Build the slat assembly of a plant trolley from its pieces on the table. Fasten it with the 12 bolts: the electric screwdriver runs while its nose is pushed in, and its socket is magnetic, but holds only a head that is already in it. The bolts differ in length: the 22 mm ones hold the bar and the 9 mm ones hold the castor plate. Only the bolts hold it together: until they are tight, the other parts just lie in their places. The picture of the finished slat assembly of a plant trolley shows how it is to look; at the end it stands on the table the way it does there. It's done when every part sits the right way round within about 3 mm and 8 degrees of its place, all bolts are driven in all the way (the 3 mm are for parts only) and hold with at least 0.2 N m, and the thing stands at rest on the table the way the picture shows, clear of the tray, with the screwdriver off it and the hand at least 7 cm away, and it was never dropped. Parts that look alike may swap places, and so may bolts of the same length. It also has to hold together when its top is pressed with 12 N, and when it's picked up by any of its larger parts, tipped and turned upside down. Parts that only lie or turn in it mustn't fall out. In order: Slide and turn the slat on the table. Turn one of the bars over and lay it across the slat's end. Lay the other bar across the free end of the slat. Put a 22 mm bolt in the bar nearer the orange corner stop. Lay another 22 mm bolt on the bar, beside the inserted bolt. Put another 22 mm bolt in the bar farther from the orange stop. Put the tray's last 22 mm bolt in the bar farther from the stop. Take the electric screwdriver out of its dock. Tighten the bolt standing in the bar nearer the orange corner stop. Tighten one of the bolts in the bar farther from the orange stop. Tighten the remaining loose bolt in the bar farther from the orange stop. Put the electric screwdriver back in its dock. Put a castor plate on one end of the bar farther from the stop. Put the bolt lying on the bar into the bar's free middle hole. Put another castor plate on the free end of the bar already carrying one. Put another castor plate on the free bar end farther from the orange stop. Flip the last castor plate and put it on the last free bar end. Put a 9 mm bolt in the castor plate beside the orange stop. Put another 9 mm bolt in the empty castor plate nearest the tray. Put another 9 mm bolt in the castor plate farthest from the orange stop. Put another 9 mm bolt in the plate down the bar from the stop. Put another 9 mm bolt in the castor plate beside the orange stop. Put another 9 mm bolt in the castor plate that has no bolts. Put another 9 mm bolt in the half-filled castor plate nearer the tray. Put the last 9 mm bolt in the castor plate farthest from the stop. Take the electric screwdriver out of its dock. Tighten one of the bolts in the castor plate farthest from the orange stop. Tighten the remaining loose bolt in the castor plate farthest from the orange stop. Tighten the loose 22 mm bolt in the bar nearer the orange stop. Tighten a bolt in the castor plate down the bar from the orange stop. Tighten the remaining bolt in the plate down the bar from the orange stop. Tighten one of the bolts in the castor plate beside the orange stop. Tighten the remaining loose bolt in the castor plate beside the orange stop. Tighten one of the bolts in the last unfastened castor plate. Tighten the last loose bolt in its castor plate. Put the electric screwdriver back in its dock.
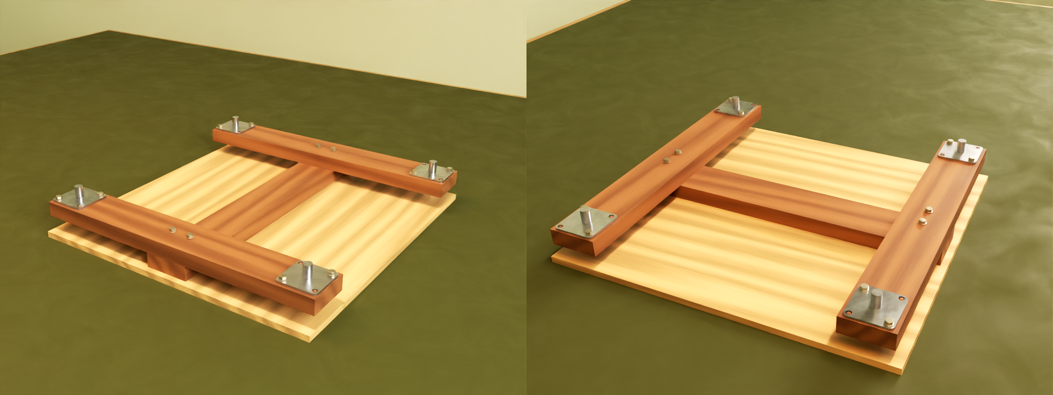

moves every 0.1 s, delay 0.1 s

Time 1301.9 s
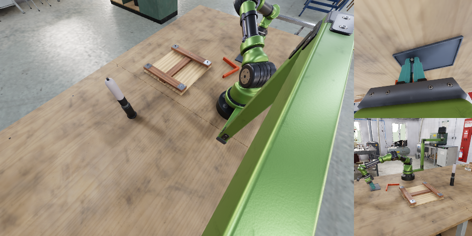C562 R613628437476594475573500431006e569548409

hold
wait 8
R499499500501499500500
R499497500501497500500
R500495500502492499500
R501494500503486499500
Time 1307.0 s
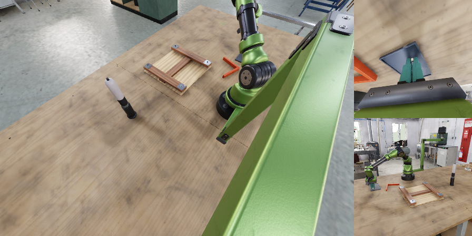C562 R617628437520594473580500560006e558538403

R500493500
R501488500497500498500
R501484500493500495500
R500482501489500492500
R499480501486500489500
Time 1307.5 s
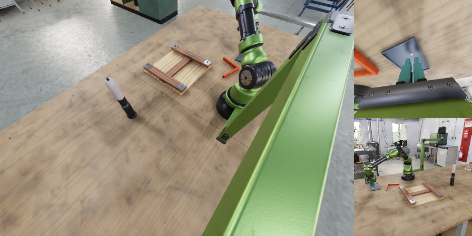C562 R617622437525591466580500560010e557538402

R499483501485500489500
R499488501486500489500
R500494500490500492500
R500500500494500496500
hold
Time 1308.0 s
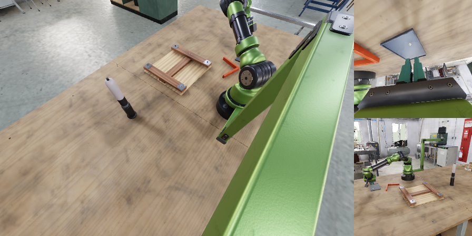C562 R616615438540575447580500560010e553548406

hold
R500500500500500500500
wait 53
R500504499498501499500
R499510498496502497500
R499516499494503496500
R500520500492503496500
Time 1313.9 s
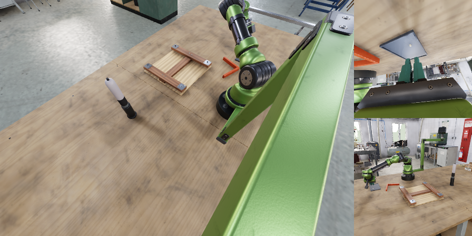C562 R616618438541572444581500559010e554552408

R500519500494502497500
R500515499496502498500
R500510500
R501506501500500499500
hold
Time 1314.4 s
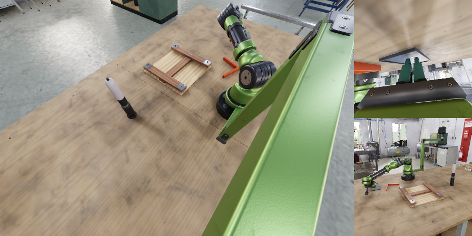C562 R616626438542564435583502555010e557563411

R500501500
R499501500500500501490
hold
hold
R500501500500500500500
hold
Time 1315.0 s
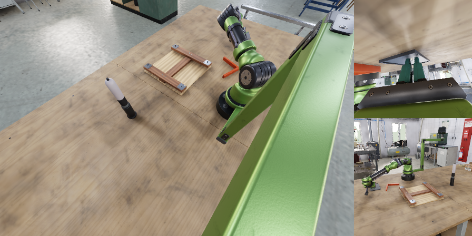C562 R616627438542564436583501555010e557563411

hold
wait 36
R499497500500499501500
R497493501500498502500
R492488505498494504500
R484487509496489507500
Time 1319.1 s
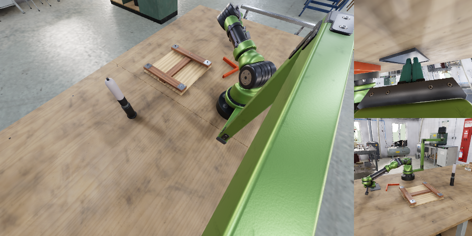C562 R616625438542564436582502557006e556562411

R476489513495483510500
R469491516493478513500
R464495518492474515500
R461498517491472515500
R460498516490472515500
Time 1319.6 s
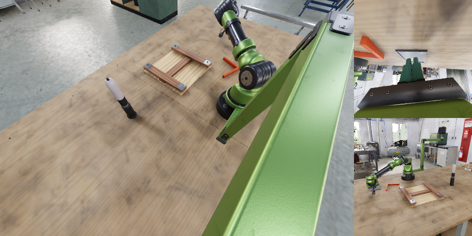C562 R602620446550567445555524580006e550556408

R458498515489472515500
R458497514488471514500
R456498512488471513500
R455498510488471512500
R454497508488470512500
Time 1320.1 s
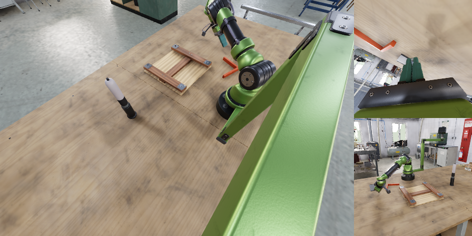C562 R579619454557571460498550586006e541553403

R454498505487470512500
R454499503487470511500
R454498501487470509500
R453498499487469509500
R452498498486469508500
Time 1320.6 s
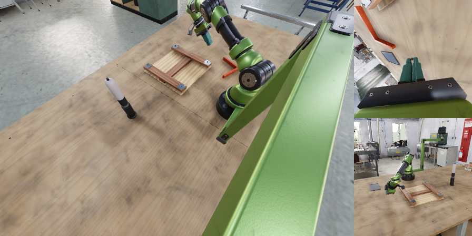C562 R553618456561576476444562554006e533550398

R450497496486469507500
R450498494486469507500
R451498492486468506500
R452498490486468505500
R452498488486468505500
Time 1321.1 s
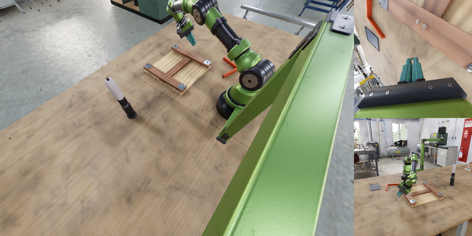C562 R526617453560579492420560494006e525549391

R453498485486468504500
R453498482486467503500
R453499480486467502500
R453499479486467502500
R454498477487468501500
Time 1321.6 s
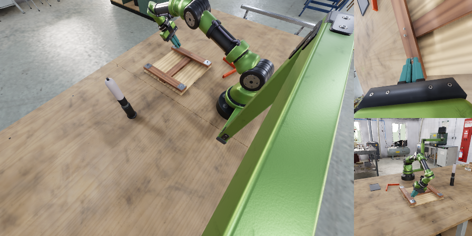C562 R500615445556583506440545434006e517549384

R456497475487467501500
R457499472487467500500
R457498471488467499500
R458498469488467499500
R460497467488467499500
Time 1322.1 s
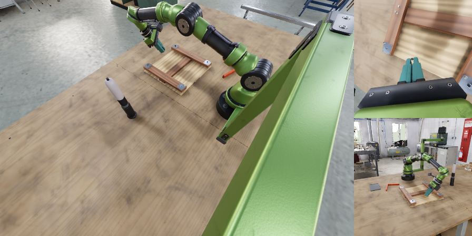C562 R475614430548586518493524403006e510551375

R462497465489467498500
R464498464490468497500
R468502466491471497500
R475506470492475498500
R482509477494482499500
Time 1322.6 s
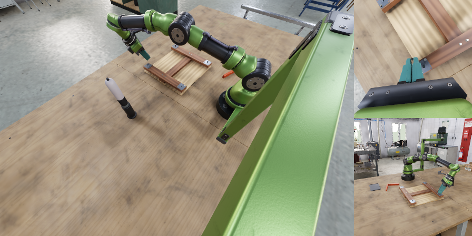C562 R455613411538588526551504414006e503553364

R488509484496488499500
R494508492
R498506498
R500504501500500500500
hold
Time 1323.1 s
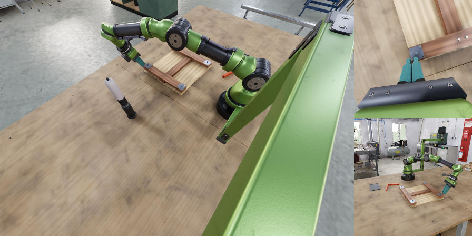C562 R449618404535590528567497426006e502555361

R500500500
hold
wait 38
R500503499
R499505499
R499505499
